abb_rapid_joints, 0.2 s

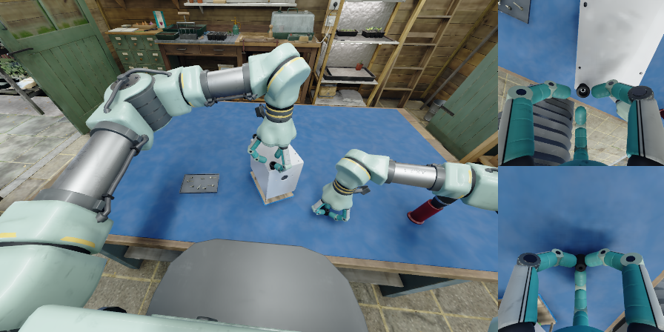R joints 83 50 -103 115 -129 91 57, 429 -242 6, 0 0 -100, -96 26 0, 15, tips 0 -16 133, 14 7 133, -14 7 133. L joints 97 9 -81 94 -125 121 14, 457 -32 214, 1 -1 -100, 86 -51 1, 34, tips 0 26 133, 22 -13 133, -21 -13 133. Torso joints 293. Base. Head 5 47. Camera 106 5 568, 68 6 -73, 9 -100 0
T_ROB_R: MoveAbsJ [82.8,49.9,-102.5,115.5,-129.2,90.7,56.6], vmax, fine, tool0;
T_ROB_R: g_MoveTo 15.5;
T_ROB_R: Set_thumb [0.0,-16.0,132.7];
T_ROB_R: Set_index [13.9,7.1,133.4];
T_ROB_R: Set_middle [-13.8,7.1,133.3];
T_ROB_L: MoveAbsJ [96.8,9.0,-81.5,94.3,-124.9,121.3,14.2], vmax, fine, tool0;
T_ROB_L: g_MoveTo 34.2;
T_ROB_L: Set_thumb [0.0,25.6,133.2];
T_ROB_L: Set_index [21.5,-12.7,132.8];
T_ROB_L: Set_middle [-21.3,-12.7,132.8];
Set_torso [293.4];
Set_base [0.0,0.0,0.0];
Set_head [5.0,46.6];

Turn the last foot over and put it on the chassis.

T_ROB_R: MoveAbsJ [83.0,49.7,-102.5,115.5,-129.2,90.9,56.7], vmax, fine, tool0;
T_ROB_R: g_MoveTo 0.9;
T_ROB_R: Set_thumb [0.0,-12.2,130.5];
T_ROB_R: Set_index [6.0,3.5,128.7];
T_ROB_R: Set_middle [-6.0,3.8,128.8];
T_ROB_L: MoveAbsJ [89.7,19.2,-68.0,102.9,-121.6,114.3,19.6], vmax, fine, tool0;
T_ROB_L: g_MoveTo 34.1;
T_ROB_L: Set_thumb [0.0,25.1,132.6];
T_ROB_L: Set_index [21.7,-12.9,132.9];
T_ROB_L: Set_middle [-21.7,-12.3,133.1];
Set_torso [291.6];
